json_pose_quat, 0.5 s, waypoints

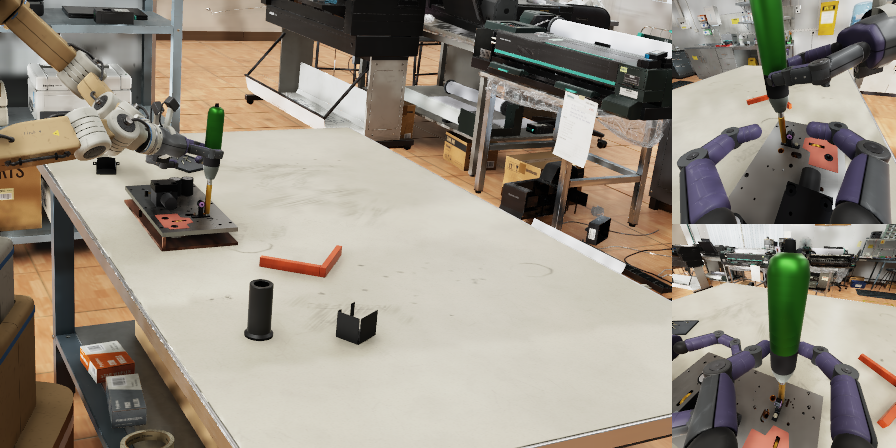R 592 -90 941, 68 68 -27, 71 -71 -1, 27, tips 0 -22 145, 0 22 146. L 545 -48 898, 69 -70 -17, -71 -70 0, 47, tips 0 32 130, 0 -32 131. Base. Camera 765 -1979 1457, 5 94 -33, 100 -2 8
{"right": {"position": [0.592, -0.090, 0.941], "rotation": [0.236, -0.739, -0.300, -0.555], "gripper": 0.027, "thumb": [0.000, -0.022, 0.145], "index": [0.000, 0.022, 0.146]}, "left": {"position": [0.545, -0.048, 0.898], "rotation": [0.250, 0.706, -0.296, 0.593], "gripper": 0.047, "thumb": [0.000, 0.032, 0.130], "index": [0.000, -0.032, 0.131]}, "base": [0.000, 0.000, 0.000]}

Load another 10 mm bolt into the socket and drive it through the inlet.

{"right": {"position": [0.591, -0.090, 0.938], "gripper": 0.012, "thumb": [0.000, 0.006, 0.132], "index": [0.000, -0.018, 0.125]}, "left": {"position": [0.567, -0.067, 0.897], "gripper": 0.048, "thumb": [0.000, 0.032, 0.131]}}
